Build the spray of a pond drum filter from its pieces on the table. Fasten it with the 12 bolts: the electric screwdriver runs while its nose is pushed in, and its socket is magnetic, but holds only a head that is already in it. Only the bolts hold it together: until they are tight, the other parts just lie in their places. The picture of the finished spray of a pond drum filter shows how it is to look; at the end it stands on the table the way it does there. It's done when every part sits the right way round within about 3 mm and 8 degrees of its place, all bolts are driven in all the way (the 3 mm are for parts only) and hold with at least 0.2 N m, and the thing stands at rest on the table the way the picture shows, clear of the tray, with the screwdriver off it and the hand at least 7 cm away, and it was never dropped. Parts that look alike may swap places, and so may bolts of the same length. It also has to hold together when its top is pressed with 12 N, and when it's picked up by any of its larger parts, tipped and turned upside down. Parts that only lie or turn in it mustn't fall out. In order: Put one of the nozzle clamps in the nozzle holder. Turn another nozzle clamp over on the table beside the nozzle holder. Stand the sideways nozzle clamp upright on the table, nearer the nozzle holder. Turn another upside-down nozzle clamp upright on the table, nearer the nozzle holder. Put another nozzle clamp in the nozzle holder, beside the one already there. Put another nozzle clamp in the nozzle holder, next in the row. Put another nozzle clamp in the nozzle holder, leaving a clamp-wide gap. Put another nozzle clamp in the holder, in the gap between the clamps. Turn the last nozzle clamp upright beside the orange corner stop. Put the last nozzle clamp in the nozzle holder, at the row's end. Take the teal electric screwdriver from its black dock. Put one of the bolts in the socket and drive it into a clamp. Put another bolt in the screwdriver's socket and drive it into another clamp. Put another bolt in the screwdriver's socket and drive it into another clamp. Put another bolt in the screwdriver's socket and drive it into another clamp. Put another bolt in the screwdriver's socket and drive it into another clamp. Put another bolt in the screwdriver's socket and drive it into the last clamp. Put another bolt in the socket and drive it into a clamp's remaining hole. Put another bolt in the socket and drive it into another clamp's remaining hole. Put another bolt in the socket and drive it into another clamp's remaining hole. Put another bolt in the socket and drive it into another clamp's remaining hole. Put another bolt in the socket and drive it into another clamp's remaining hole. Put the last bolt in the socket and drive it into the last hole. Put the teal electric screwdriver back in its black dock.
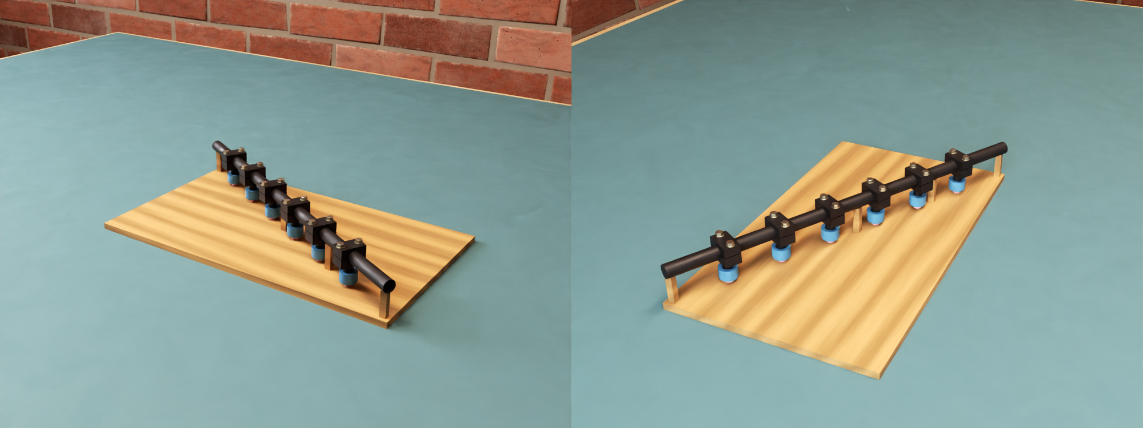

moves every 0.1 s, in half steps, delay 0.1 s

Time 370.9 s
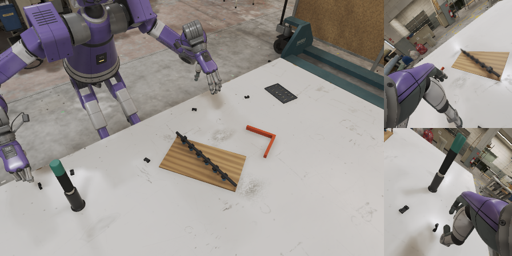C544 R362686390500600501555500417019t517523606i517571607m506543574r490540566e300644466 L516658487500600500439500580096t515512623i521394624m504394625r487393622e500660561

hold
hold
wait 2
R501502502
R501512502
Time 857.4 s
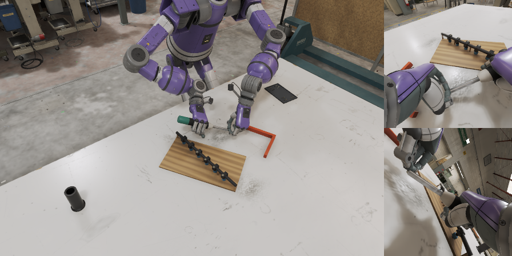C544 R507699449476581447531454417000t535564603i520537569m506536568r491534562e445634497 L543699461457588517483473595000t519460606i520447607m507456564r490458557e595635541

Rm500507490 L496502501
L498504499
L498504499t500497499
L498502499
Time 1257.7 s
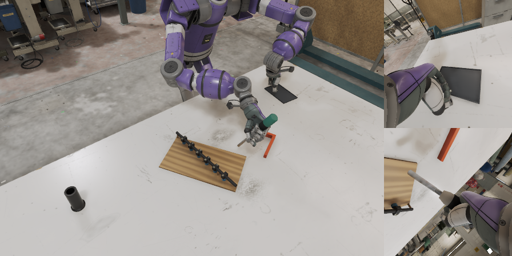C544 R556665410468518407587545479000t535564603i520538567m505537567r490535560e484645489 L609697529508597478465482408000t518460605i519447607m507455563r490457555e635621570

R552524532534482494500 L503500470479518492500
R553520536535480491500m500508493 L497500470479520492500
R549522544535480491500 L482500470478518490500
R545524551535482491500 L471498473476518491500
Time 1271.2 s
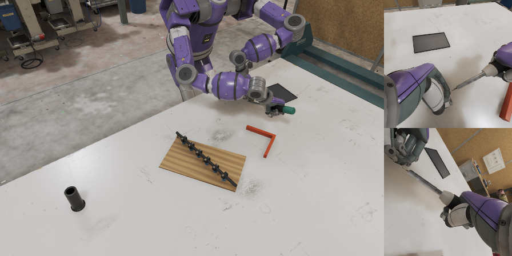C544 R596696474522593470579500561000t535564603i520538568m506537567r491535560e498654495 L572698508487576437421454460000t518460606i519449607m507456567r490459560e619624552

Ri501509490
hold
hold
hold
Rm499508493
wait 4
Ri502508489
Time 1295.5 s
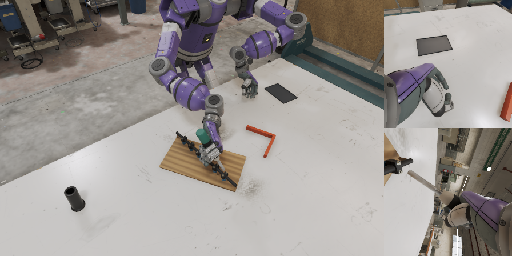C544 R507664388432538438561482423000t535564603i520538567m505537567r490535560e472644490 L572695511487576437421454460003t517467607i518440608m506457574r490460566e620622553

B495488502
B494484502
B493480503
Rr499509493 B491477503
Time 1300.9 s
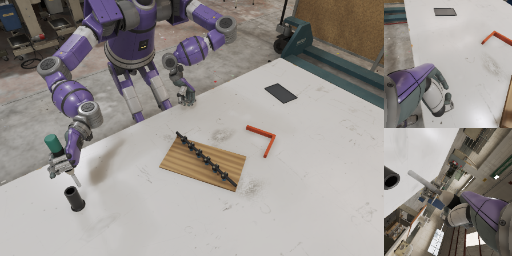C544 R397645364421506439561501421000t535564603i520538568m505537567r491535560e372632470 L496695495492576436425454454003t517467607i518440608m506457574r490460566e541622541

R479510498499502504500i502508489
R492514500
R498512501
R500506500
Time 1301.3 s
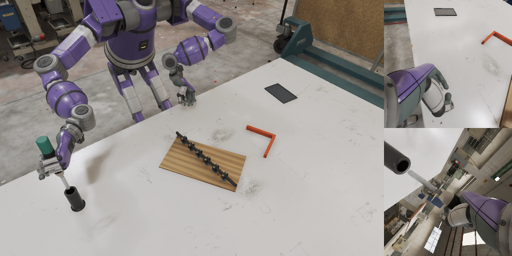C544 R391646364420502440560504420000t535564603i520538568m505537567r491535560e370631471 L496695495492576436425454454003t517467607i518440608m506457574r490460566e541622541

hold
hold
Ri501508489
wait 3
R500500500
R500504500i500509489
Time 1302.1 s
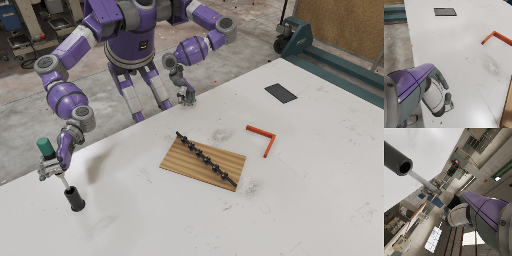C544 R391647364420502440560504420000t535564603i520538567m505537567r491535560e370632471 L496695495492577436425454454003t517467607i518440608m506457574r490460566e541622541

R501514502
R501522502
R501532502
R500540500
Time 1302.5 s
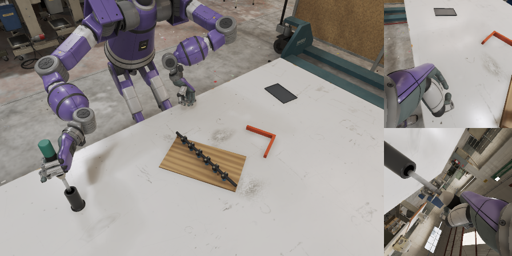C544 R391650364420502440560503420000t535564603i520538568m505537567r490535560e370633471 L496695495492577436425454454003t517467607i518440608m506457574r490460566e541622541

R500548500
R500552500
R501550502
R501542502
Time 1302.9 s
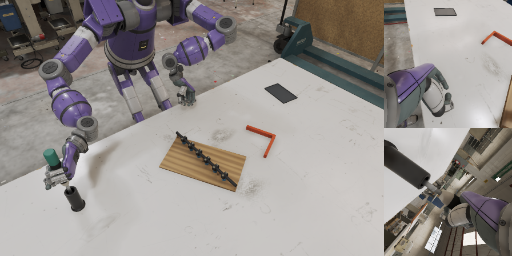C544 R391660364420502440560503420000t535564603i520538568m505537567r490535560e373637471 L496695495492577436425454454003t517467607i518440608m506457574r490460566e541622541

R501534502
R500522500i501508490
R500512500
hold
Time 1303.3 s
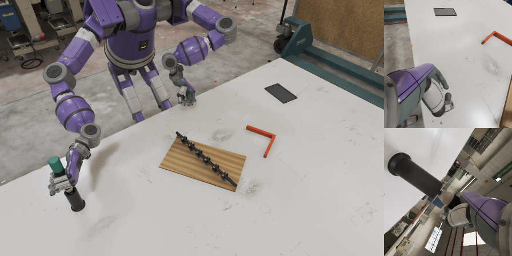C544 R391667364420502440560503420000t535564603i520538568m505537567r490535560e375640471 L496695495492577436425454454003t517467607i518440608m506457574r490460566e541622541

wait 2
Rr499509493
hold
R500502500i502508489
R500508500
R500512500
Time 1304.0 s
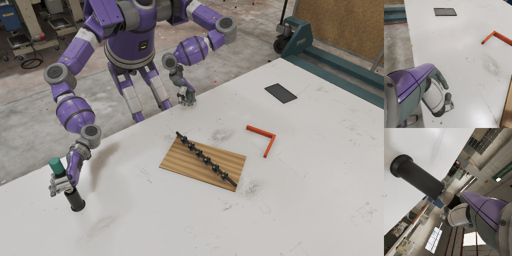C544 R391668364420502440560503420000t535564603i520538568m505537567r490535560e375641471 L496695495492576436425454454003t517467607i518440608m506457574r490460566e541622541

R498510501
R501510502m500508494
R501510502i501509490
R500508500
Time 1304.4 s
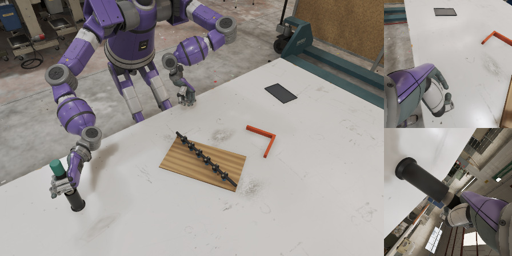C544 R391671364420502440560503420000t535564603i520538567m505537567r490535560e376642471 L496695495492577436425454454003t517467607i518440608m506457574r490460566e541622541

R500498500
hold
hold
hold
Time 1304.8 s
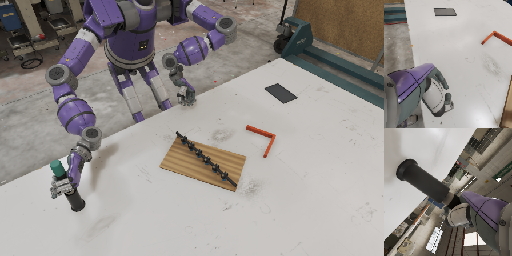C544 R391671364420502440560503420000t535564603i520538568m506537567r490535560e376642471 L496695495492577436425454454003t517467607i518440608m506457574r490460566e541622541

Ri500508489
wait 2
R500500500500500500500t499501500i501502499m500501499r500503499
Rt499492509i500497515m500499506r500501501
Rt496472520i501510543m500510533r500499517
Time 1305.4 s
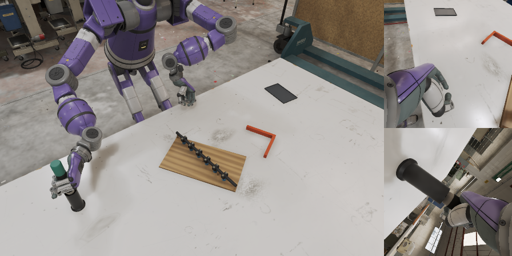C544 R391671364420502440560503420000t535564603i520537568m505537568r490535561e376642471 L496695495492576436425454454003t517467607i518440608m506457574r490460566e541622541

Rt486442521i502543556m499535551r498523550
Rt482439511i502564540m497567546r495553558
Rt487460502i500550513m497557523r498564538
Rt492477496i499526498m501528504r499545510
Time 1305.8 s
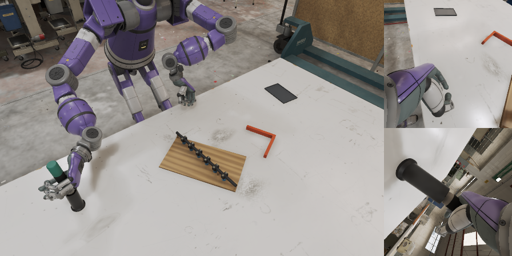C544 R391671364420502440560503420048t524511627i522576627m503570621r488554613e376642471 L496695495492576436425454454003t517467607i518440608m506457574r490460566e541622541

Rt496490497i499510498m501512499r501519499
Ri500507498r500512498
Ri500504499
R506500505r500506499
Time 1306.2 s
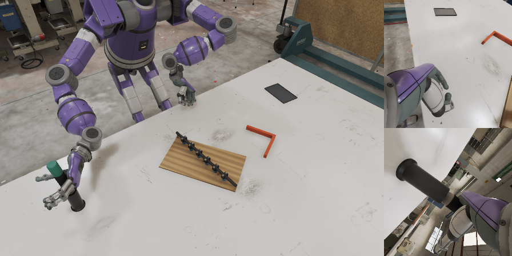C544 R391671364420502440560503420096t515489623i521604625m504605625r488601623e376642471 L496695495492576436425454454003t517467607i518440608m506457574r490460566e541622541

R512500511
R527498521
R540498529
R552500539
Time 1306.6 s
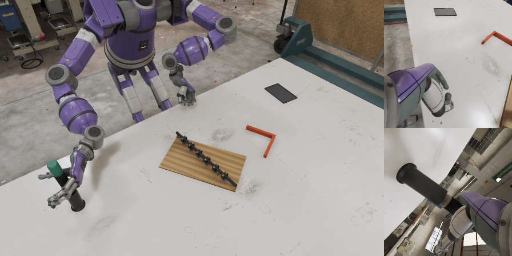C544 R394671367420502440560503420096t515488623i521606624m504606625r487607622e376642472 L496695495492576436425454454003t517467607i518440608m506457574r490460566e541622541

R558500545
R558498547
R558498545
R547498536
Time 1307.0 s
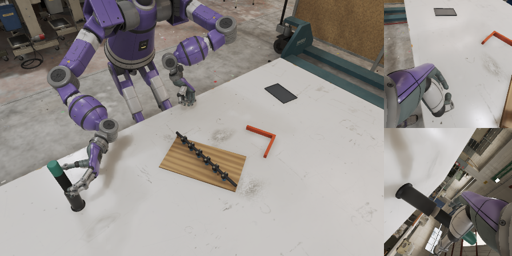C544 R405670376420502440560503420096t515488623i521606624m504606625r488607622e377645472 L496695495492576436425454454003t517467607i518440608m506457574r490460566e541622541

R532500524
R516500512
hold
hold
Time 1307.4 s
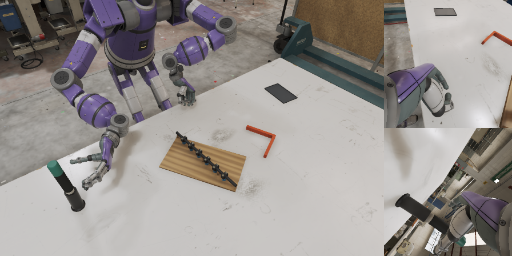C544 R413670381420502440560503420096t515488623i521606624m504606625r488607622e379647472 L496695495492576436425454454003t517467607i518440608m506457574r490460566e541622541

hold
hold
hold
hold
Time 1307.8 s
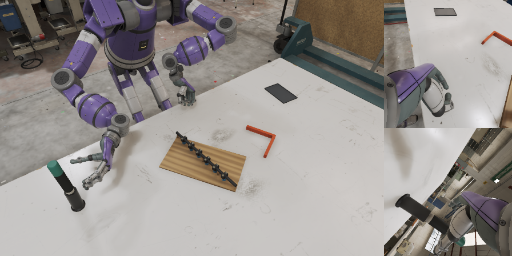C544 R413670381420502440560503420096t515488623i521606624m504606625r488607622e379647472 L496695495492576436425454454003t517467607i518440608m506457574r490460566e541622541

hold
hold
hold
hold
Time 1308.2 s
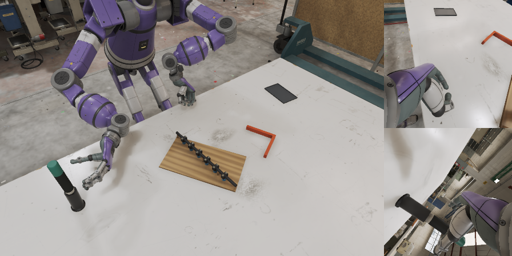C544 R413670381420502440560503420096t515488623i521606624m504606625r488607622e379647472 L496695495492576436425454454003t517467607i518440608m506457574r490460566e541622541

done
